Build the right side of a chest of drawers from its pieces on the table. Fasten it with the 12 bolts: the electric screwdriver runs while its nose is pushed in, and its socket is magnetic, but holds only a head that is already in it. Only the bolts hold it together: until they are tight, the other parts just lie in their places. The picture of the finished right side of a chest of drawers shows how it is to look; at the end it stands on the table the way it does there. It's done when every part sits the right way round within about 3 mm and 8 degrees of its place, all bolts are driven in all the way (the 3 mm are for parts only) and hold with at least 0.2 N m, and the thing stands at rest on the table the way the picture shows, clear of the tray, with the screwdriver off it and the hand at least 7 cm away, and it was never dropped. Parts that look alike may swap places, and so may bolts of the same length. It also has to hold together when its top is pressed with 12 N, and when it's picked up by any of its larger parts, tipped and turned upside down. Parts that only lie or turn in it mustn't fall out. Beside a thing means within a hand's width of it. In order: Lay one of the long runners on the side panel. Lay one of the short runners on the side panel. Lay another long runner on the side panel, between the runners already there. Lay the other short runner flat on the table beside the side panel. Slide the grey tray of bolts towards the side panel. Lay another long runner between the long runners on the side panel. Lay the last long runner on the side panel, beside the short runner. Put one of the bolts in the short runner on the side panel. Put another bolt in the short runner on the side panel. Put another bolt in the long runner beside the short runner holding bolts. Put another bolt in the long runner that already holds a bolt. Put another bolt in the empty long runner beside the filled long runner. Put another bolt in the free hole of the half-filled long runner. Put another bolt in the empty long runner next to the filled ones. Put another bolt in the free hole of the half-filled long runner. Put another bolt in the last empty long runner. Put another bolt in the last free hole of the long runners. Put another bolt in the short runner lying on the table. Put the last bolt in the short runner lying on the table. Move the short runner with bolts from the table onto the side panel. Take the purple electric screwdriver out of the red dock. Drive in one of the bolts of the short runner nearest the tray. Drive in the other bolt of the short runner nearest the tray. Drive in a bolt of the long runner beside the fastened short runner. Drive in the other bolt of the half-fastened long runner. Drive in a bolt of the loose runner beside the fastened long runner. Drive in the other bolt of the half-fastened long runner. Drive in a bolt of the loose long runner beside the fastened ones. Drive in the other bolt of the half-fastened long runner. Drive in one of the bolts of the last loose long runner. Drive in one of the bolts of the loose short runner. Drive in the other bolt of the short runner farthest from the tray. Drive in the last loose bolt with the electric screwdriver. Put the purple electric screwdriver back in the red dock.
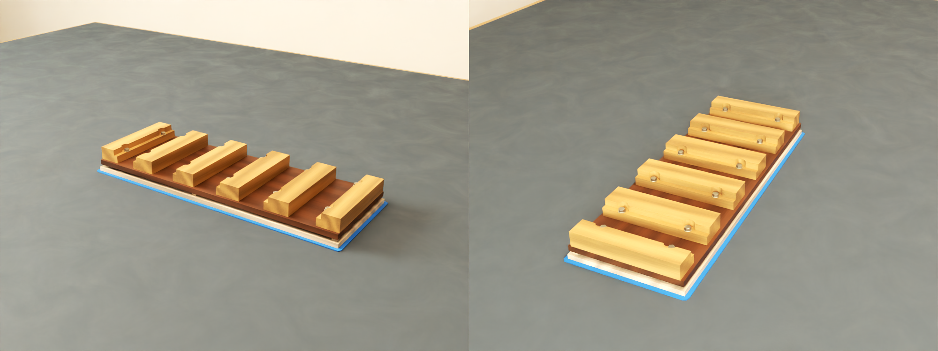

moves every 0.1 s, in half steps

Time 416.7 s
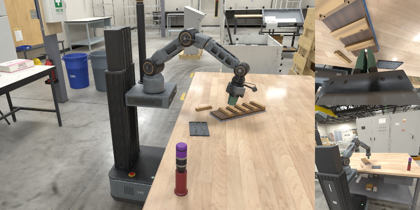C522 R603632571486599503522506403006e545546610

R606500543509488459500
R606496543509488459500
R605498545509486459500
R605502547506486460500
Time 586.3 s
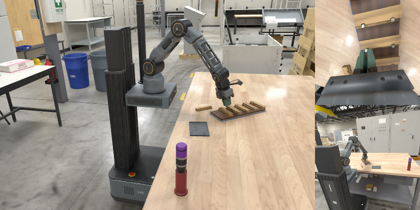C522 R601641589530595513539500408006e535534615

hold
hold
R500500500
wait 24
R500502500
R500508500
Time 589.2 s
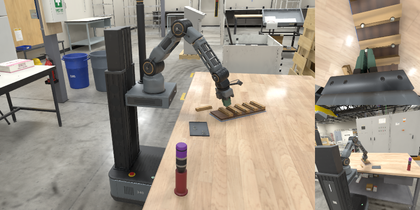C522 R600641589530595512538500408006e535534615

R500512500
R500514500
R500514500
R500510500
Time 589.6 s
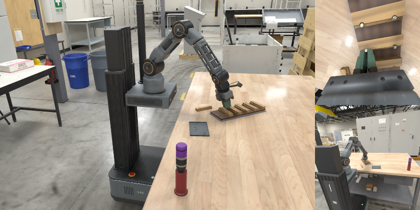C522 R600644589530595512538500408006e537535615

R500506500
R499504502
R498504501
R498502499
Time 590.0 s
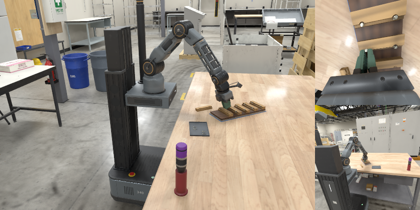C522 R600644589530594512538500408006e537535614

R499502498502500501500
R501502498
hold
R502500501
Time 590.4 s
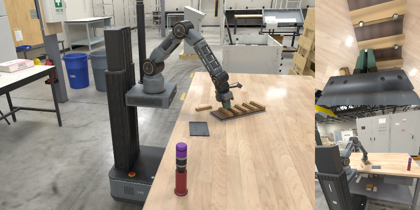C522 R600645588530594513538501408006e537536614

R501500502
hold
R499502502
R500502500
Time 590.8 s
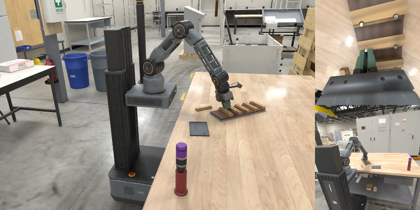C522 R600645589530594513538500408006e537536614

hold
hold
hold
R500502500
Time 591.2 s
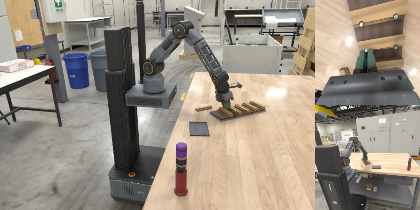C522 R600645589530594513538501408006e537536614

hold
hold
hold
hold
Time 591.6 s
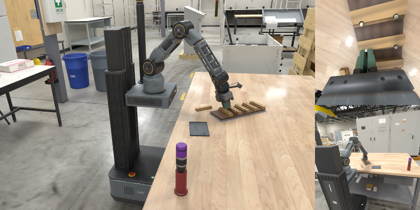C522 R600645589530594513538500408006e537536614

hold
hold
hold
hold
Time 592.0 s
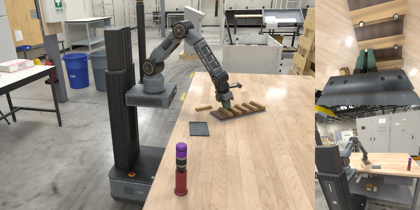C522 R600645589530594513538500408006e537536614

R500502500500500500514
R500502500500500500505
hold
hold
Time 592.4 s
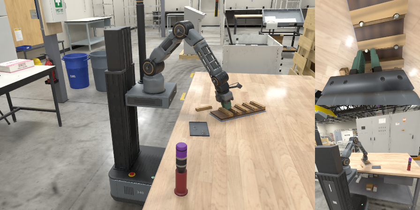C522 R600645589530594513538501408019e537536614

hold
hold
hold
hold
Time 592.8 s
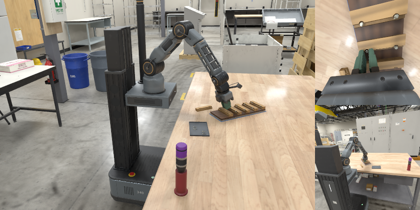C522 R600645589530594513538500408011e537536614

hold
hold
hold
hold
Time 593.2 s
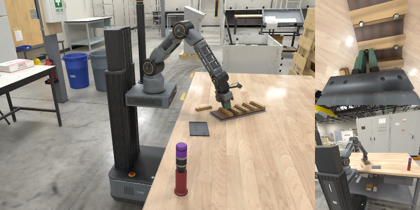C522 R600645589530594513538500408011e537536614

hold
hold
hold
hold
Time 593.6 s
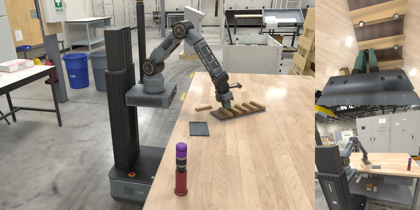C522 R600645589530594513538500408011e537536614

hold
hold
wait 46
R500496500
R500492500
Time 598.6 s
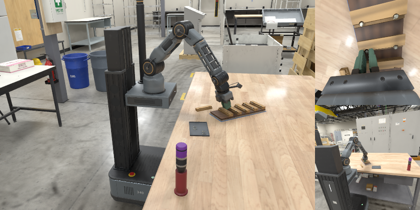C522 R600645589530594513538500408011e537536614

R502486501
R502482501
R501482498
R497488495498496499505
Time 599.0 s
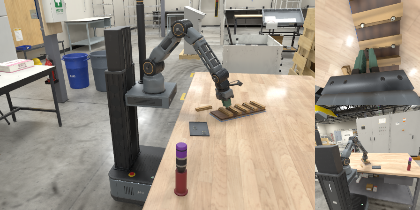C522 R600641588530594513538500408011e536534615

R493490488497486497500
R485490481494476494500
R478492470490464491497
R472496462487452488500
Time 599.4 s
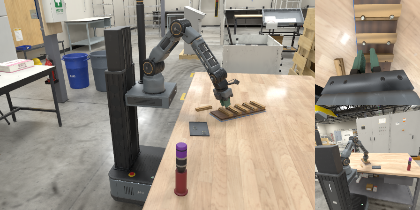C522 R598640585532594514553495415016e533533613

R468500455485444487500
R467502452484442485507
R467502452482442482500
R466502454479442481500
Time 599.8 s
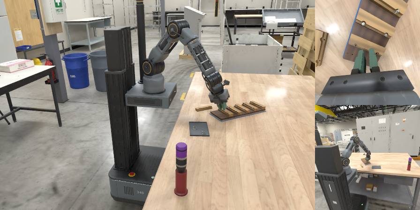C522 R590640574537591517583476449012e530534608

R466504454477444480500
R467504452477444480500
R465502450475444480500
R467502452474446477500
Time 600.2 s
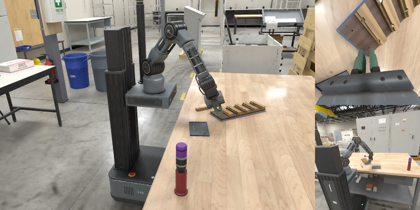C522 R583640564544588517590458490013e526535602

R466502454471446479500
R466502454469448478500
R468502455467450477500
R469504453467450479500
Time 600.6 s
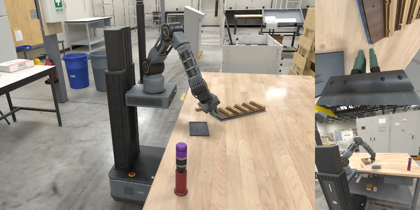C522 R576641554552584515578446533013e521537597

R469504453464450481500
R468502455462452480500
R467500456460454479500
R472500456460454479500
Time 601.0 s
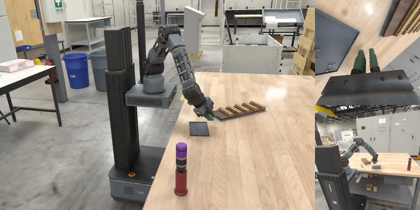C522 R569641545559580512552451570013e516539592

R472500456458456481500
R470502455455458482500
R470500455455458484500
R472500456455458484500
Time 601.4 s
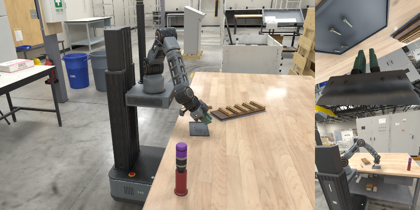C522 R563641535566575506522473594013e512541588

R472502460456464486500
R475502467460470488500
R482502478471478493500
R490502484480484496500
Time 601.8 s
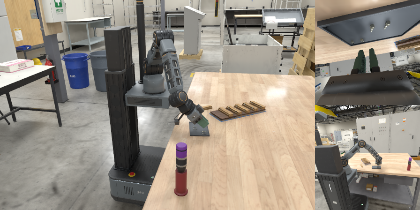C522 R558642529570571502501497600013e508544584

R497500491489492496500
hold
hold
R499500502
hold
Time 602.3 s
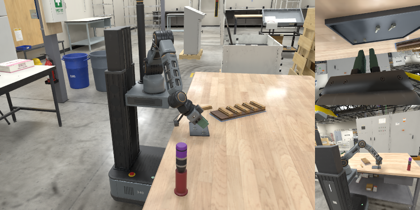C522 R558642529571570501499500600013e508544584

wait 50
R500502500
R500504500
R500510500
R500514500
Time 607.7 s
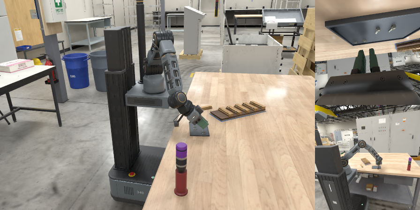C522 R558643529571570501499500600013e508545584

R500518500
R500520500
R498518499
R500514500
